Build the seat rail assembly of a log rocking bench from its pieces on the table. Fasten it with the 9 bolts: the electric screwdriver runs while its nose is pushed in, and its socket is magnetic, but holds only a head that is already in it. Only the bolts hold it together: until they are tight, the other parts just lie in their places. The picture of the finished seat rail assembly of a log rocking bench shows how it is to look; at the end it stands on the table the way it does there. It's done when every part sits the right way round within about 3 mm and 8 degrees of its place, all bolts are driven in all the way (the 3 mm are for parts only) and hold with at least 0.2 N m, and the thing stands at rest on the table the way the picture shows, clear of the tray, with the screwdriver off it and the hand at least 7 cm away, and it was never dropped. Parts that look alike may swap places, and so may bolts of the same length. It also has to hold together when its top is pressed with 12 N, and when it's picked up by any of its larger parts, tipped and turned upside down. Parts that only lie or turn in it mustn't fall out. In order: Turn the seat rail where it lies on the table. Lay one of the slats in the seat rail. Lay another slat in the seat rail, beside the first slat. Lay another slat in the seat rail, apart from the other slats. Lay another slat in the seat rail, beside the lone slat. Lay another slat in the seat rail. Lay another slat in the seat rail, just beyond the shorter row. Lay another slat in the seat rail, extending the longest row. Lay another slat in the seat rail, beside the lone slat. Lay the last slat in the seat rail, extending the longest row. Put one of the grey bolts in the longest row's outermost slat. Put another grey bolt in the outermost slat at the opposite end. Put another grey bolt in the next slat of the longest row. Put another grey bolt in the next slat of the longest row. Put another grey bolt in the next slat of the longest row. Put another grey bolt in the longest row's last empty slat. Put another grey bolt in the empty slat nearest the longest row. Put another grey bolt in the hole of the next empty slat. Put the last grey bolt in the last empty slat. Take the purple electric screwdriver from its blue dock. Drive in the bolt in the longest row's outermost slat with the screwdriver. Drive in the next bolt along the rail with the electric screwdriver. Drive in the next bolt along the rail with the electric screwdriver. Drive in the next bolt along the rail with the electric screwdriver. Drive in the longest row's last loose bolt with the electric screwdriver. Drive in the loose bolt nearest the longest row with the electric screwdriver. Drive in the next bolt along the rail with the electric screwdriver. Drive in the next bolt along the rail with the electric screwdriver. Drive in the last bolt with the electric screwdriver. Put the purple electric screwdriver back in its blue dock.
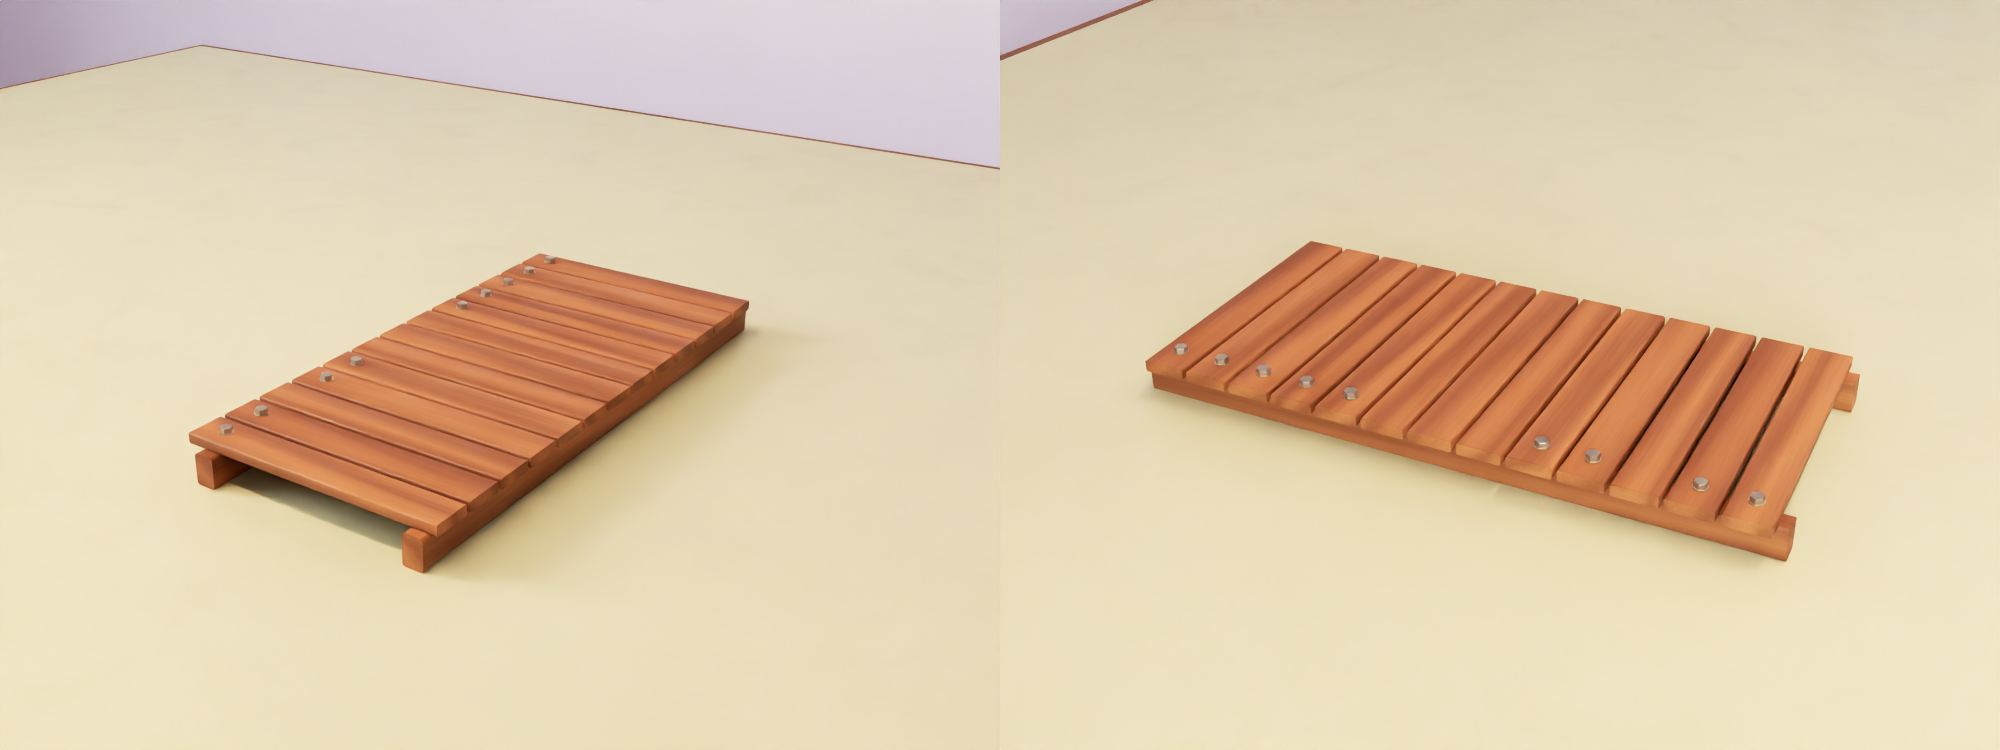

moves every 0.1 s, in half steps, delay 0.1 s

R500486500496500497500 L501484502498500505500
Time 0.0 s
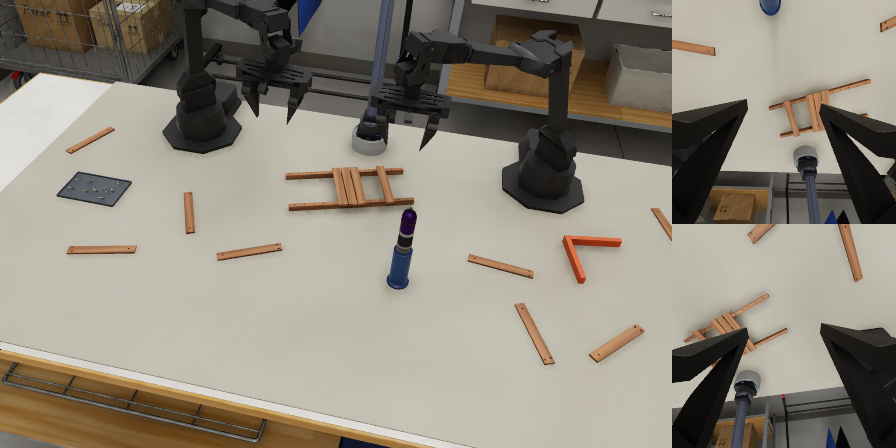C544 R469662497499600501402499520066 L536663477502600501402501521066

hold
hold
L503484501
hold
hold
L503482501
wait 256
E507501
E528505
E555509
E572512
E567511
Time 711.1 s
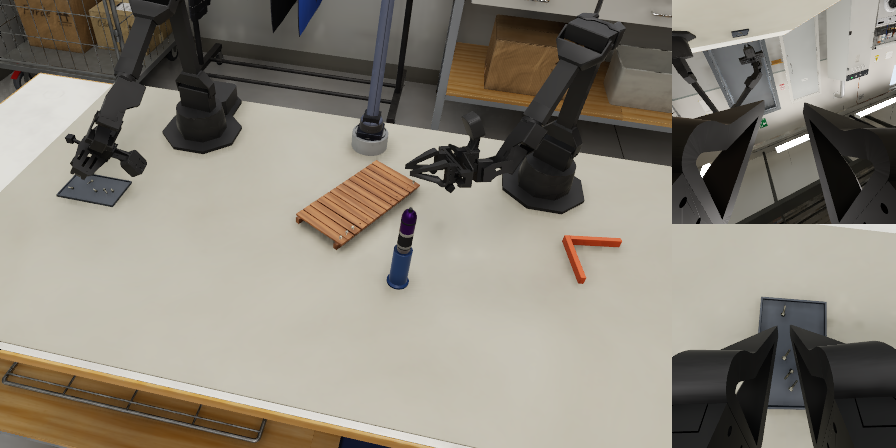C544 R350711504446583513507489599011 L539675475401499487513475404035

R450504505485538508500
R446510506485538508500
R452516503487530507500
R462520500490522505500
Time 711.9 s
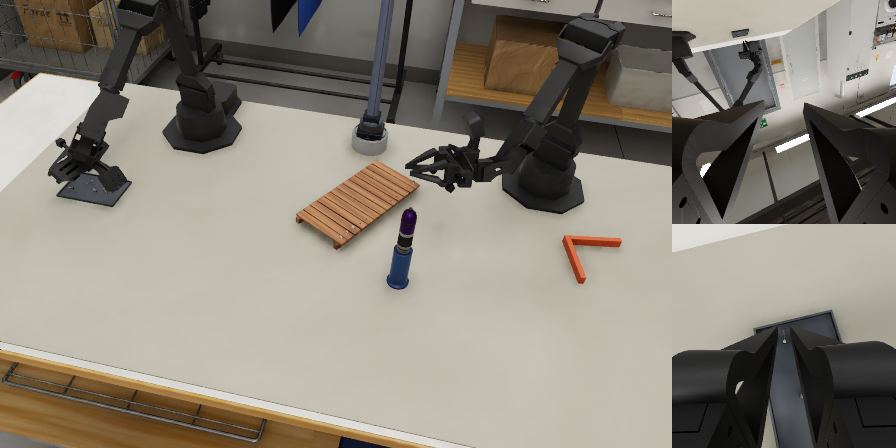C544 R340718506448583521535499594011 L539675475401499487513475404035

hold
hold
hold
hold
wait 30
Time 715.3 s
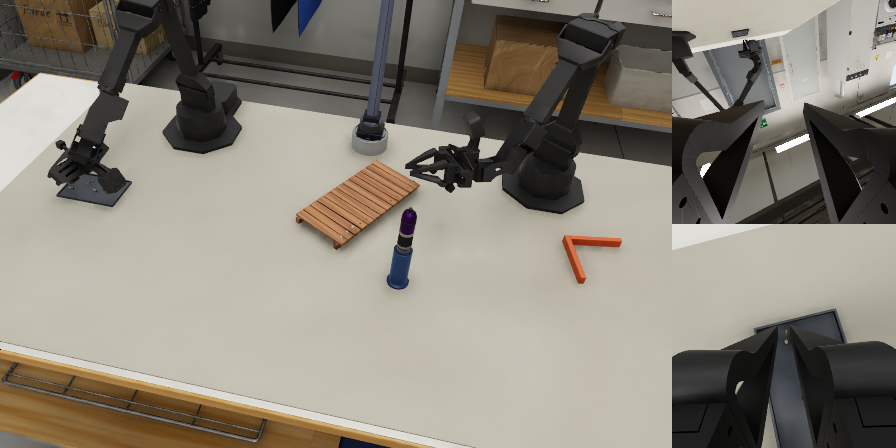C544 R340719506448583520535499594011 L539675475401499487513475404035

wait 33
R496500498
R498504498500500502500
R498510498
R500514498
R502516498
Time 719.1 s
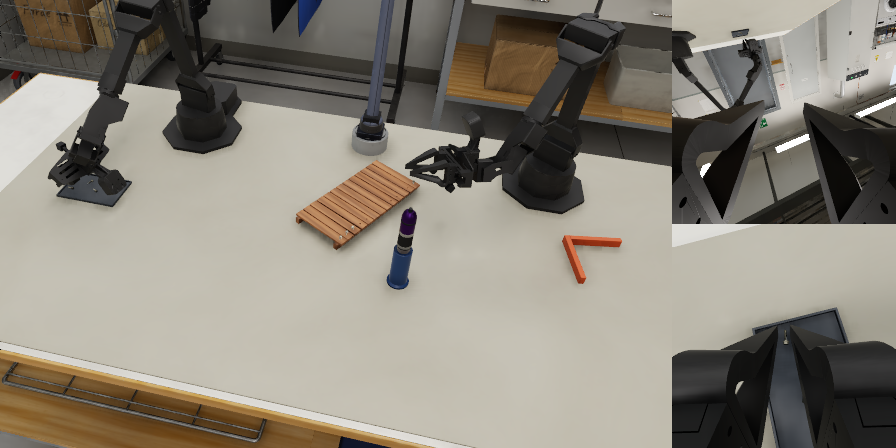C544 R340720507447583521535499593011 L539675475401499487513475404035

R502516496
R502512496
R502508496500496500500
R504508498
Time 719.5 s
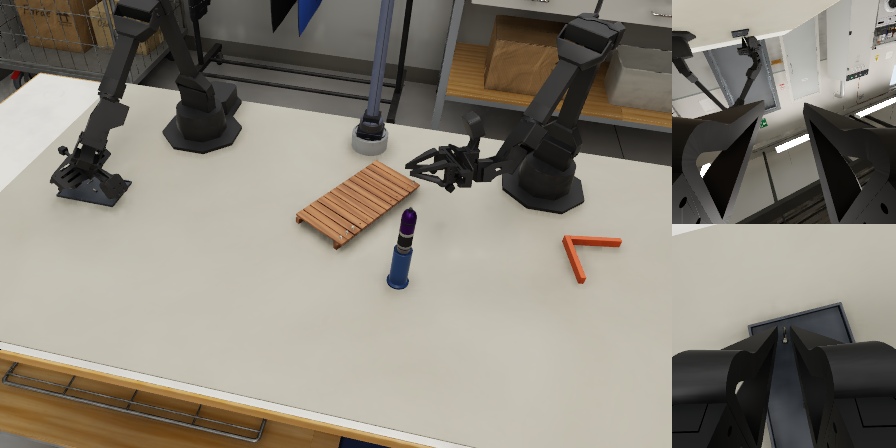C544 R340723507448583521535499594011 L539675475401499487513475404035

R504508498
R502504498500498500500
R502502498
hold
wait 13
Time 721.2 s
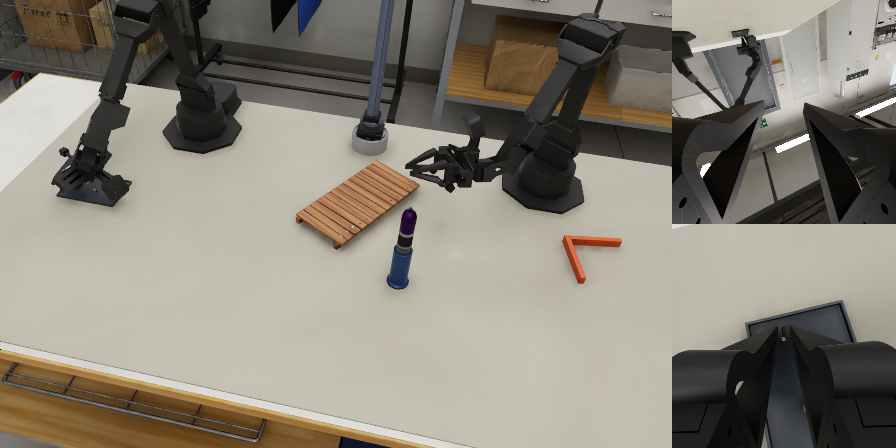C544 R341724507447582521535498594011 L539675475401499487513475404035

hold
hold
hold
R502502498500498500489
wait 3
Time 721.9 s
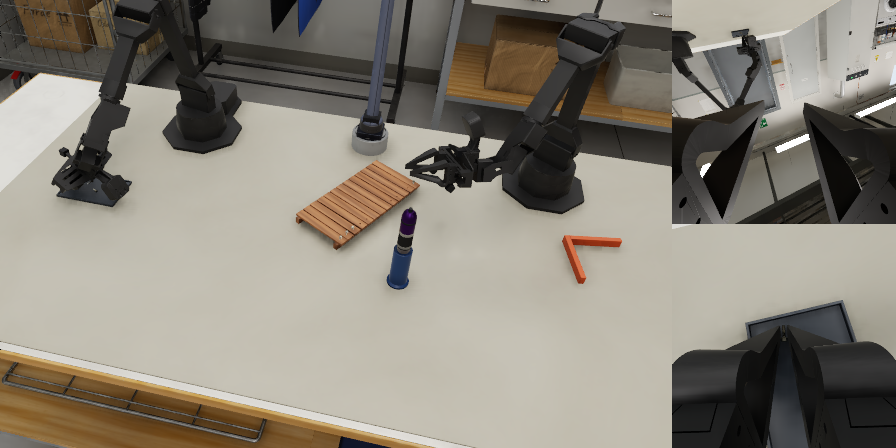C544 R341724507447582521534498594006 L539675475401499487513475404035

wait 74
R502496496
R499480492496500502500
R497462488494500503500
R501446486494498503500
R504434483494494505500
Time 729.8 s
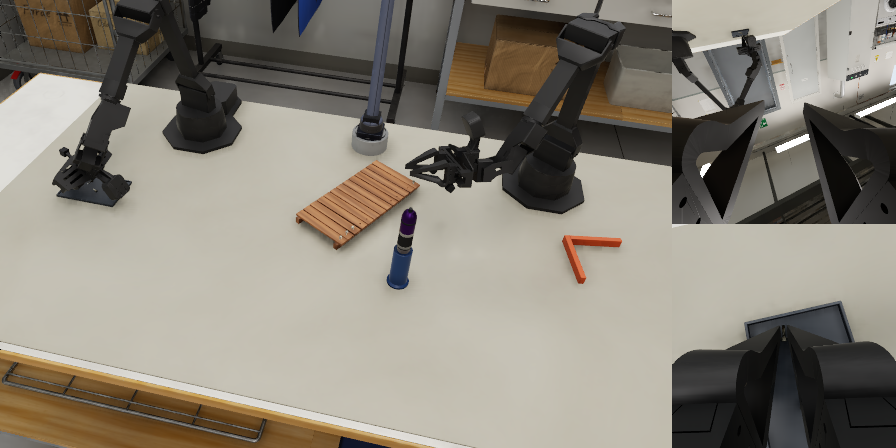C544 R341722507447582521534497594006 L539675475401499487513475404035

R516436484498486502500
R529444485502478500500
R543454486506468497500
R551462487508462497500
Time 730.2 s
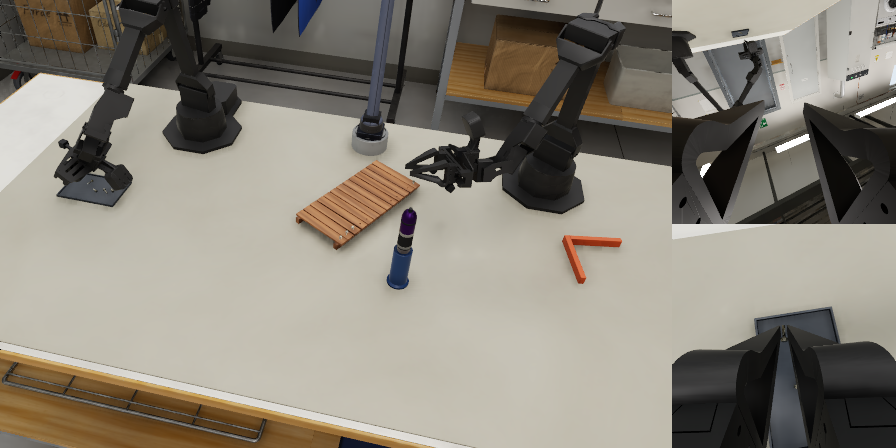C544 R345716505446582518523494597006 L539675475401499487513475404035

R555468486508458497500
R557470488510456497500
R555474488510454497500
R557474488510454497500
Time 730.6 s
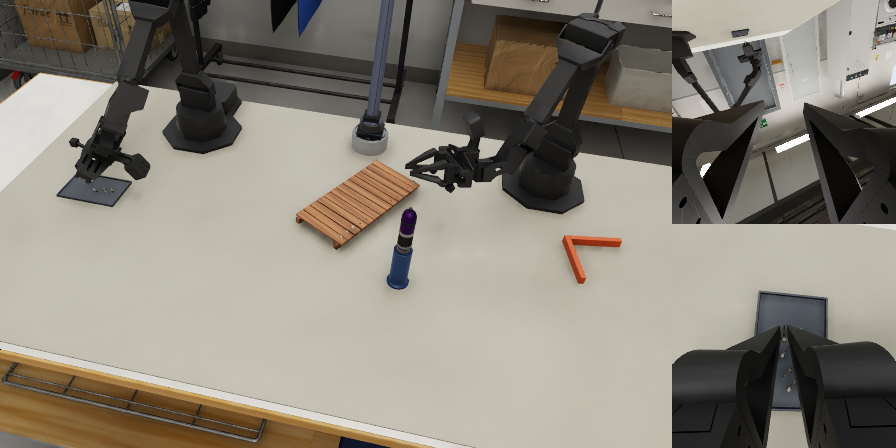C544 R354713504445583512498485599006 L539675475401499487513475404035

R559474488510456497500
R561474488510456497500
R561476488512456497500
R559476488512456499500
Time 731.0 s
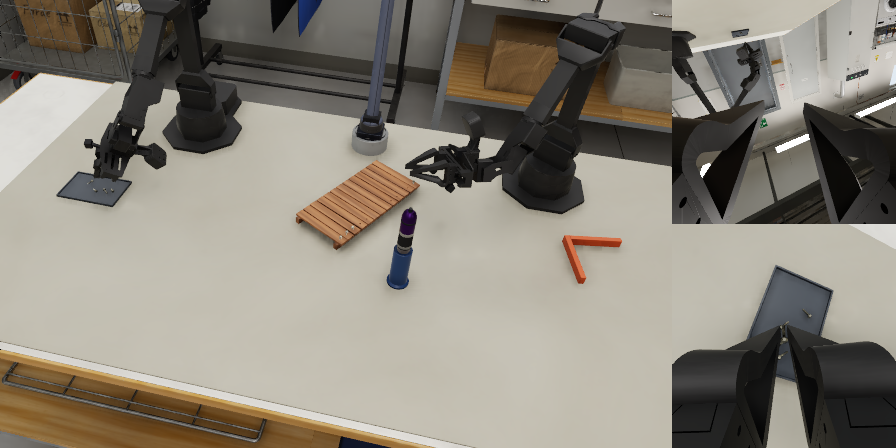C544 R364711503445584505473477593006 L539675475401499487513475404035

R557476488512456499500
R559474490510454499500
R559474490510454499500
R561474492510456501500
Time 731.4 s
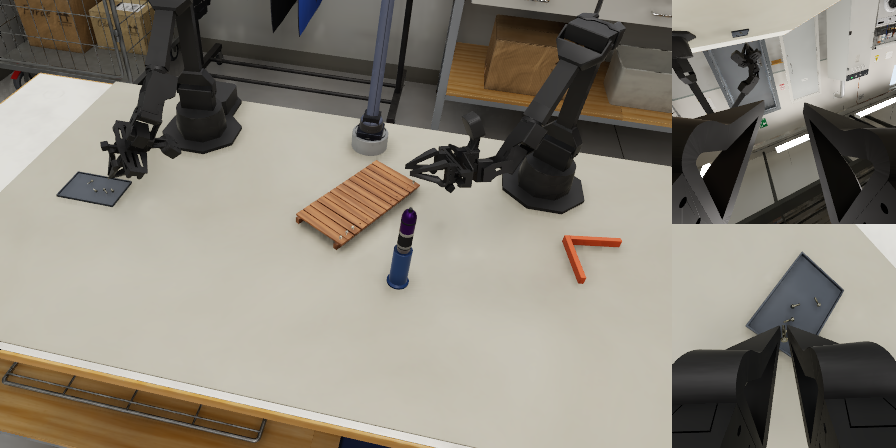C544 R373709501446584498449470581006 L539675475401499487513475404035

R561476490510456501500
R561476488510456501500
R559476488512454501500
R559476488512456501500
